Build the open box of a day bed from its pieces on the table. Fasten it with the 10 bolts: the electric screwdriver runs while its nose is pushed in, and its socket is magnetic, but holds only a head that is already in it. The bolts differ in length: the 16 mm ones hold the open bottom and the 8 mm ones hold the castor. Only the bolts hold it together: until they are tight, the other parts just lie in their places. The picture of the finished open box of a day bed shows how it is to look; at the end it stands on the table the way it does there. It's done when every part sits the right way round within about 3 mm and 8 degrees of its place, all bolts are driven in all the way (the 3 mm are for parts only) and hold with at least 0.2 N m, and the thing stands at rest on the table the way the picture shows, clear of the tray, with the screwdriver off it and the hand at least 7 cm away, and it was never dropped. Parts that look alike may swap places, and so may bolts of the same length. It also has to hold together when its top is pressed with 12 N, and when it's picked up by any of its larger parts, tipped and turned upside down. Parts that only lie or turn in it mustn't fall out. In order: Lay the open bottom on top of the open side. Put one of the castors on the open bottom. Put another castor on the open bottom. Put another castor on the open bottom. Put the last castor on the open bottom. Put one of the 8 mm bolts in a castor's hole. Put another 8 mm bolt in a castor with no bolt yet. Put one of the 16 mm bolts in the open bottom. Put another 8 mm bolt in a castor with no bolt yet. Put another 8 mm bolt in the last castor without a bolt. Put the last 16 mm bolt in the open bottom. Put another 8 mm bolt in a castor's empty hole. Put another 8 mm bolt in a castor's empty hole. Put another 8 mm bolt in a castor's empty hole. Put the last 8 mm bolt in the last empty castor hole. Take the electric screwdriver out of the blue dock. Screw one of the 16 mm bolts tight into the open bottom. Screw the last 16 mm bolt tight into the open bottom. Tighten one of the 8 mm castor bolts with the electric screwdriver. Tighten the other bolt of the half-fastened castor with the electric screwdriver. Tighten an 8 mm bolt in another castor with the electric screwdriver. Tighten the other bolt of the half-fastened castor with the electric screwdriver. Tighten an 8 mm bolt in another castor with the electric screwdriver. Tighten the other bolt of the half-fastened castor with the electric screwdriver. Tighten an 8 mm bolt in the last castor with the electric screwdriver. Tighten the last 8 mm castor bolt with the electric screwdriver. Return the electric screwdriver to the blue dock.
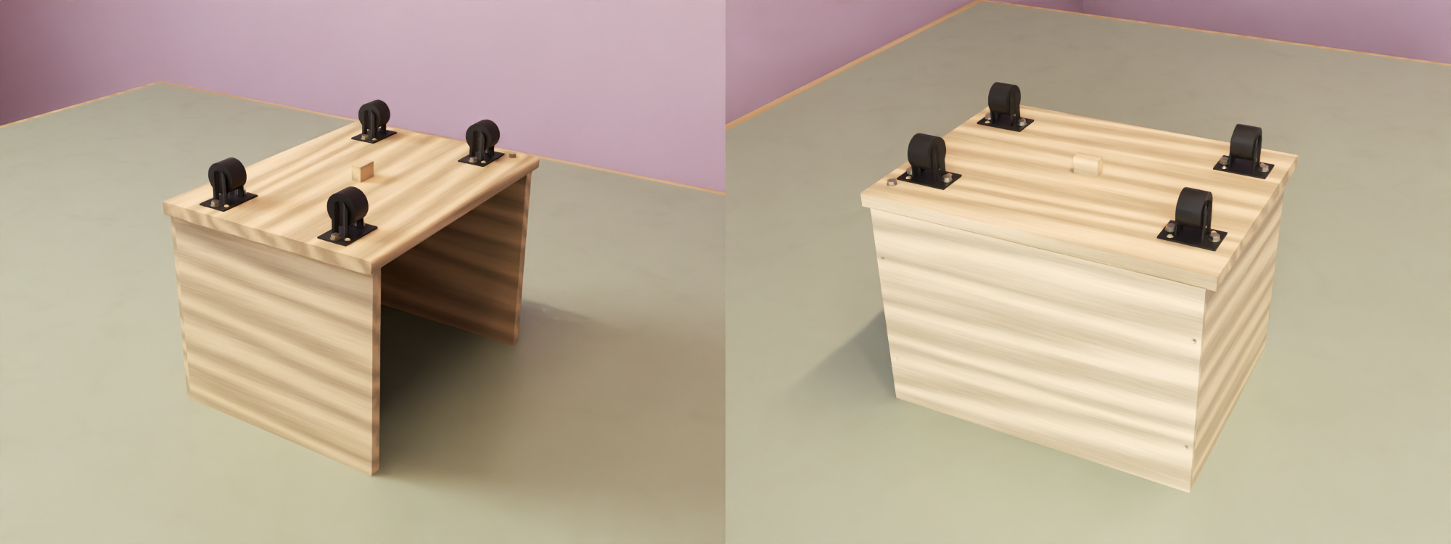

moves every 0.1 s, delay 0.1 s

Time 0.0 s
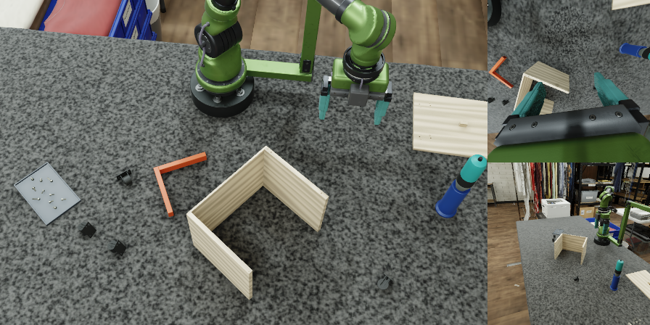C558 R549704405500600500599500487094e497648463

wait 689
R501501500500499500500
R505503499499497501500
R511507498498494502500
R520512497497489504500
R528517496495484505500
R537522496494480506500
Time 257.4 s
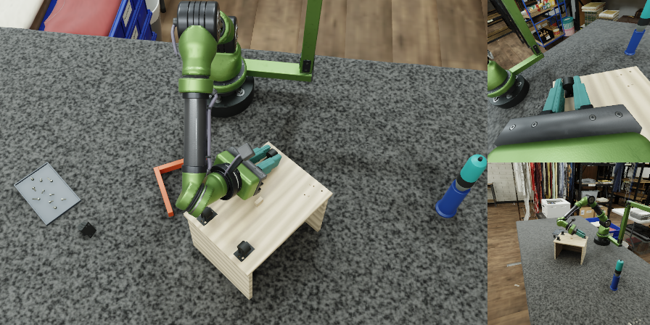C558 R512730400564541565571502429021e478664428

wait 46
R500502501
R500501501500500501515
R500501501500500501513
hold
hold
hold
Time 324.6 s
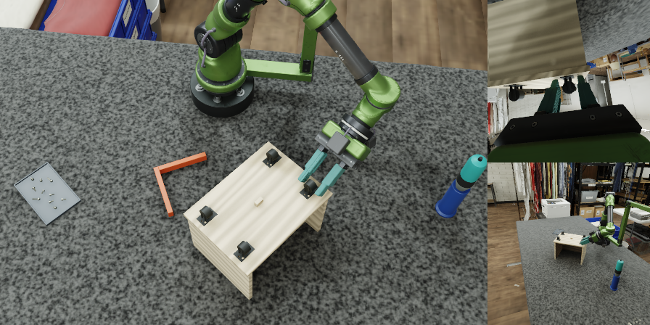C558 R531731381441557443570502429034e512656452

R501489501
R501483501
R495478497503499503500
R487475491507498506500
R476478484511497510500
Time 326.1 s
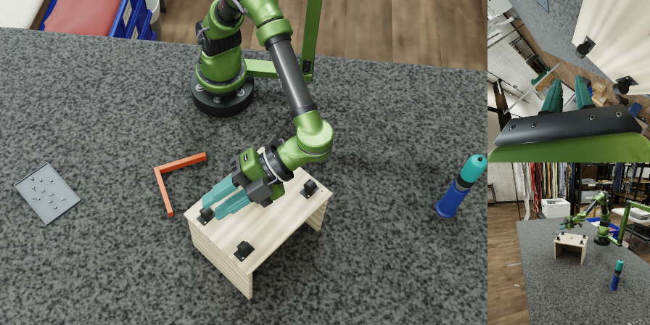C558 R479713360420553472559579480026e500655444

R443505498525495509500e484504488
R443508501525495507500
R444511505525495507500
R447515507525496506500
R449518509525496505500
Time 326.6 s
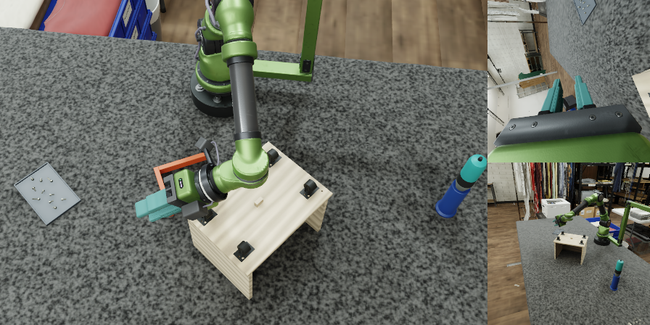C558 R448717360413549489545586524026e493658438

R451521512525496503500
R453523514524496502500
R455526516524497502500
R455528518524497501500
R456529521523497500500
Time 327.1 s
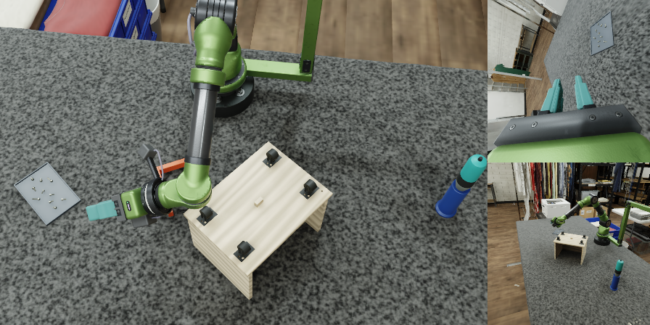C558 R423730367411546505538567563026e486662430

R457528523522497499500
R460529523522497498500
R461531523522497498500
R462533524522497497500
R464534525521498496500
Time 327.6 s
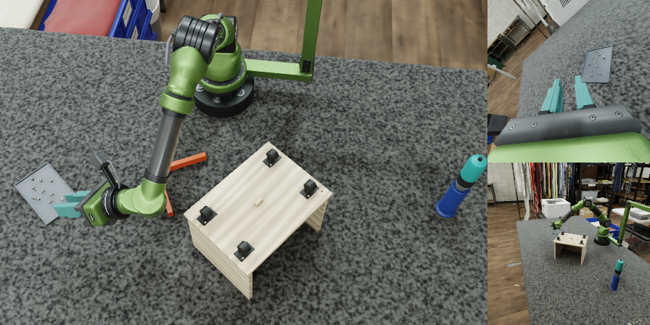C558 R400746380412543519535534587026e477670422

R469533525519498496500e478519488
R474531523517498497500
R481527518513498497500
R487522512509499498500
R493515506505499499500
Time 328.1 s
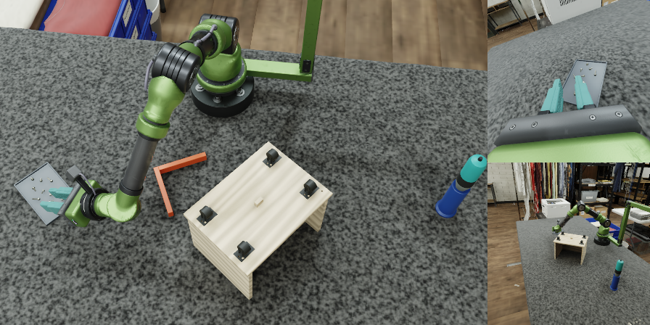C558 R386763391413541529533503594026e467681416

R497510503
hold
R500501500
hold
hold
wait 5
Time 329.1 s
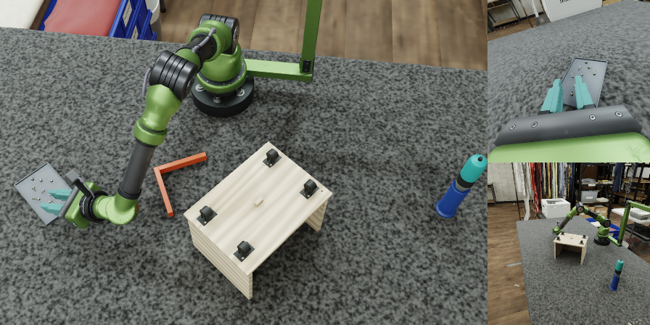C558 R384766392413540530533500595026e466684414

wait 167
R500500500500500500484
R500501500
R500502500
R500503500
R499504500
R499506501
R500507501
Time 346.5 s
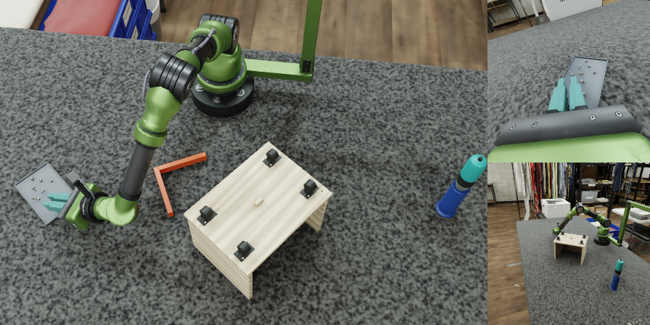C558 R384768392413540530533500594010e465685414

R501507501
R501506500
R500506499
R499506499
R499504500
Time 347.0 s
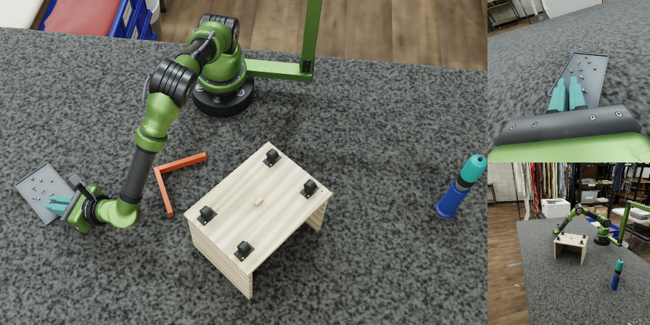C558 R384771392413540530533500595010e465687412

R500502500
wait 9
R500500500500500500490
hold
hold
hold
hold
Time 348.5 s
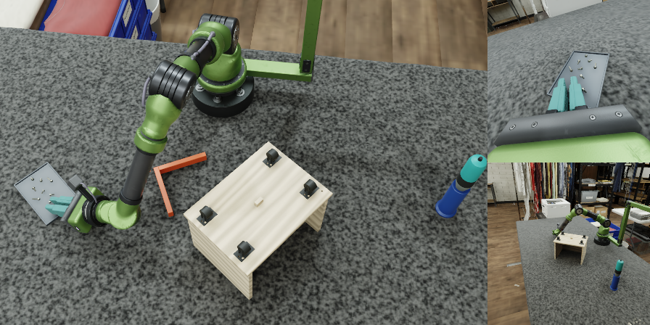C558 R384772392413540530533500595010e465688412

hold
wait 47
R500499500
R501496500
R505490498497501500500
R510483495494502500500
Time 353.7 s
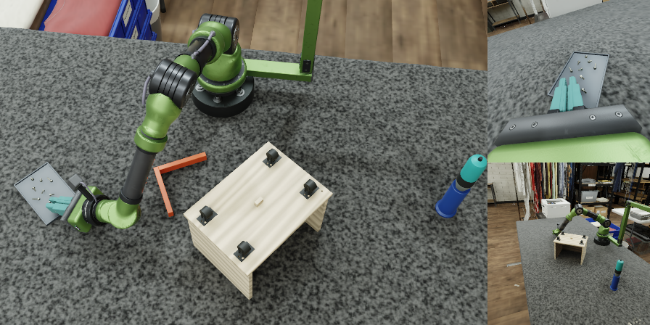C558 R384771392413540530533501594006e465687412

R518476491489504500500
R525471487484506500500
R533467485479507500500
R539466485477509500500
R544467485476510499500
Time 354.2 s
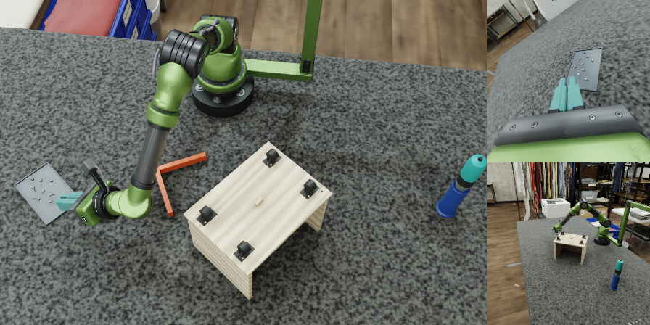C558 R398756386416548525541527587006e471675419

R546469485475511498500
R546472487474511498500
R547474490474512497500e511478524
R550476492475513495500
R553476494476513494500
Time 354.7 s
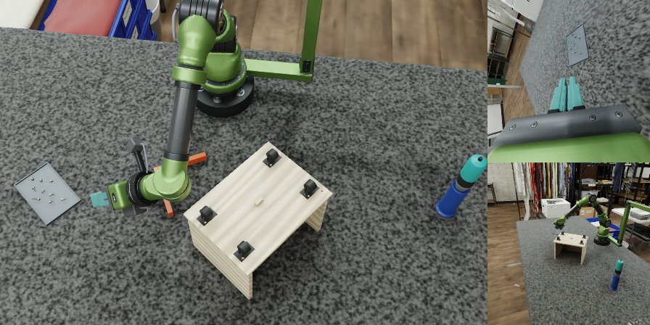C558 R423740380423562515559560555006e480661431

R555478497477513493500
R555479499478514492500
R554480501479514490500
R554481504480515489500
R555484507481516489500
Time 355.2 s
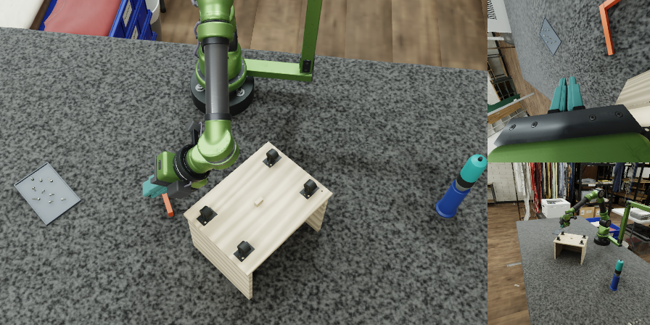C558 R452729379436577504577563511006e485653445

R556487510482516488500
R556488514483517487500
R556488516485517486500
R555489519487517485500
R554489521488518484500
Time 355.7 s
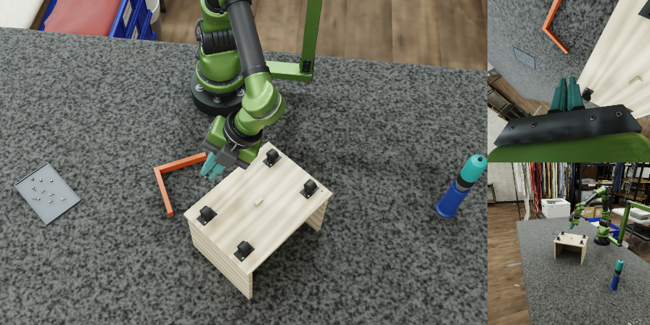C558 R483721386456590494586540468006e487647459

R553490523490518483500
R553492525493518483500
R548499526495517484500
R542507525496515486500
R531515520498512489500
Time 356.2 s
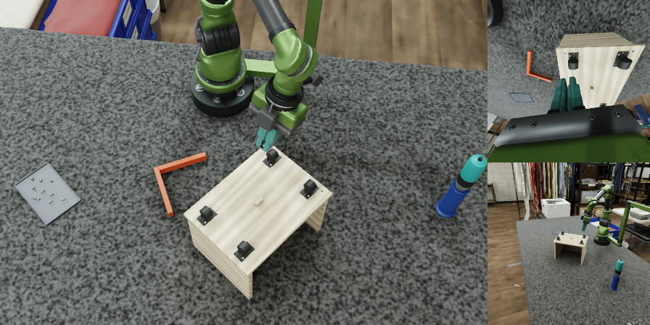C558 R510718399481598490577509437006e486645471

R520521513499508492500
R510522506499504495500
R503519502
R499513500
R498508499
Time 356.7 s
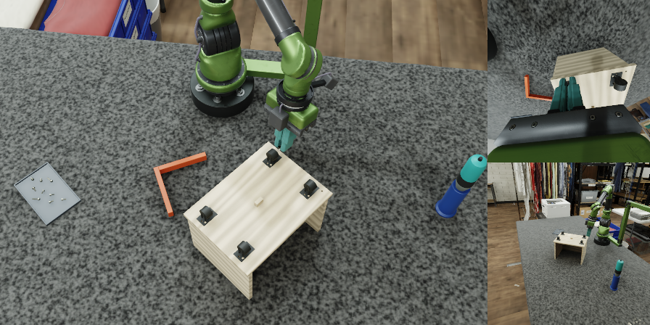C558 R518728404490599490571500429006e486645473

R499504498
hold
hold
R500500500
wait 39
R499502500
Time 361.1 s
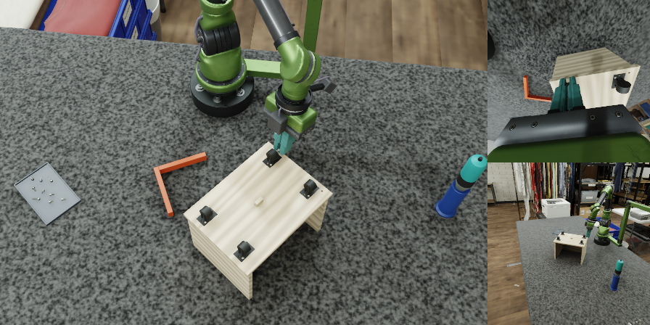C558 R518730404490599490571500429006e486645472

R497505500
R497506499500500501500
R498504500
R499503500
R500503500
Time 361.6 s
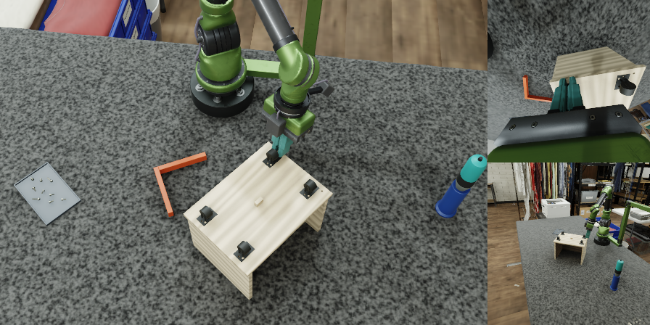C558 R517732404489599490571500429006e487645471

R500503500
R500502500
R500503500
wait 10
R500501500
R500499500
hold
R500499500
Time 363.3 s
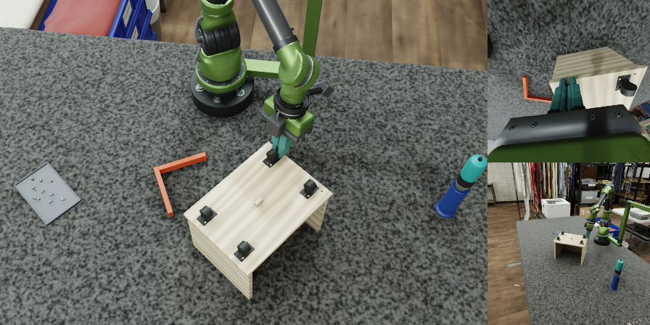C558 R517732404489599490571500429006e487645471

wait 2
R500501500
R500503500
R501503500
R501503500
hold
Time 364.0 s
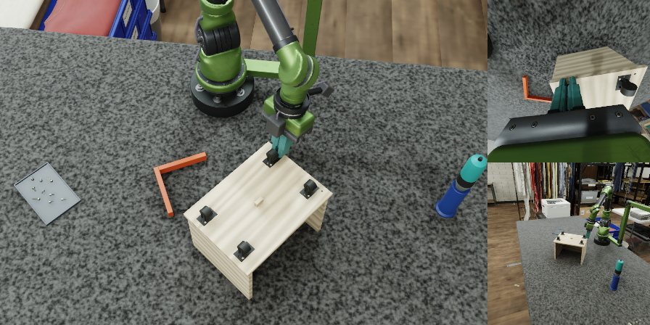C558 R517732404489599490571500429006e487645471

hold
R500503501
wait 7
R500501501
R500500501
R501499501
R501498501
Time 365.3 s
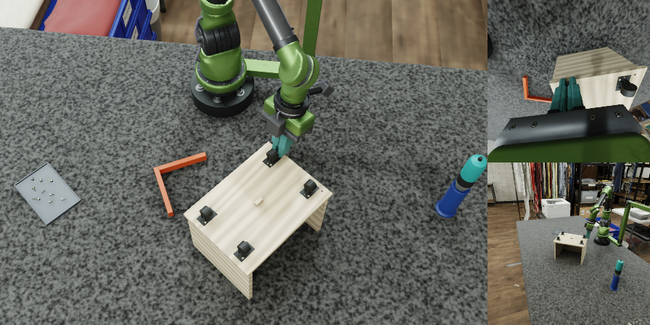C558 R517732404489599490571500429006e487645471

hold
R500500500
R500501500
R499502500
R500503500
hold
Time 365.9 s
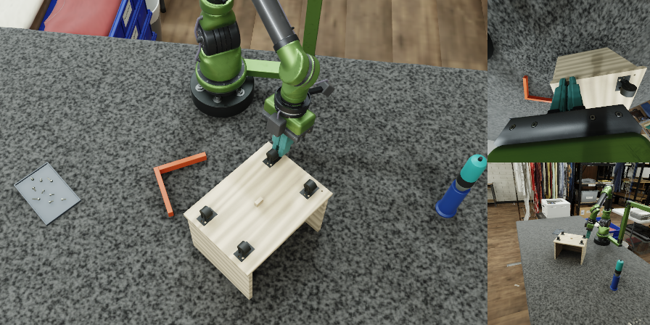C558 R517732404490599490571500429006e487645471

R500503500
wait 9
R500501500
R500500500
R500499500
R500498499
hold
R500500499
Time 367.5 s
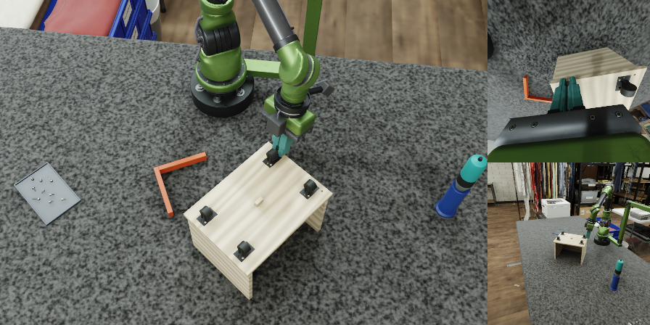C558 R517732404490599490571500429006e487645471

R500502500
R500503500
hold
R500502500
hold
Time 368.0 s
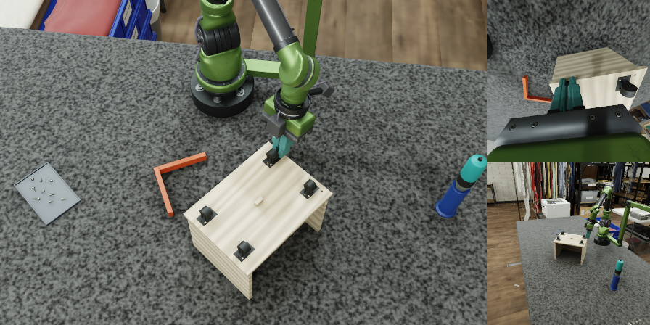C558 R517733404489599490571500429006e487645471

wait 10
R500501500
hold
R500501500
R500501500500500500514
R500501500500500500507
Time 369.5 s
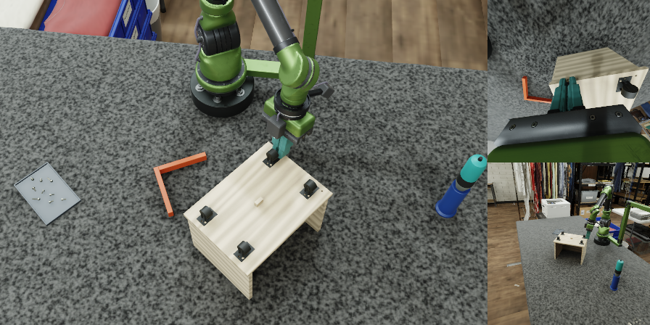C558 R517734404489599490571500429006e487645471

hold
hold
hold
hold
hold
hold
